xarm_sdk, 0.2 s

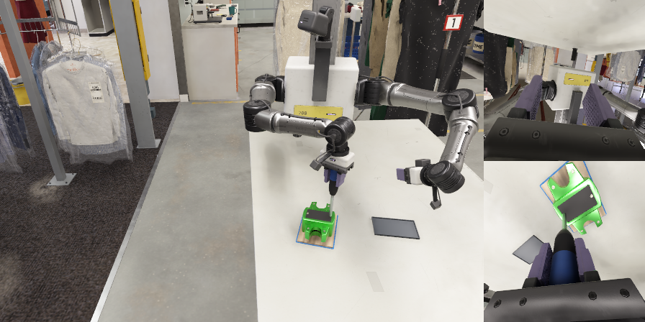R 583 63 222, -1 0 -100, -49 -87 0, 31. L 480 314 207, -82 -34 -46, 38 -92 -1, 60. Base. Camera 1610 -19 878, -84 -18 -50, -20 98 -3
right.set_servo_cartesian([583.1, 63.2, 222.5, 179.9, 0.5, -29.5])
right.set_gripper_position(280)
left.set_servo_cartesian([479.8, 314.3, 206.9, -179.2, 62.9, 23.3])
left.set_gripper_position(544)
base.move(0.0, 0.0, 0.0)

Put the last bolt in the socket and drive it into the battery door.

right.set_servo_cartesian([583.8, 64.4, 222.5, 180.0, 0.4, -29.5])
right.set_gripper_position(0)
left.set_servo_cartesian([480.1, 314.4, 207.1, -179.3, 62.8, 23.1])
base.move(0.1, 0.0, 0.0)
